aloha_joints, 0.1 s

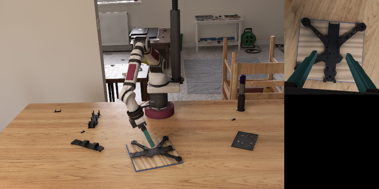R joints 13 48 84 0 71 27, 432 -26 76, -11 33 -94, 95 31 0, 73. Camera 1703 94 830, -92 -10 -38, -9 99 -6
[0.228, 0.837, 1.466, 0.001, 1.247, 0.478, 0.91]

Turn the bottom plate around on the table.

[0.223, 0.860, 1.473, 0.019, 1.203, 0.486, 0.85]
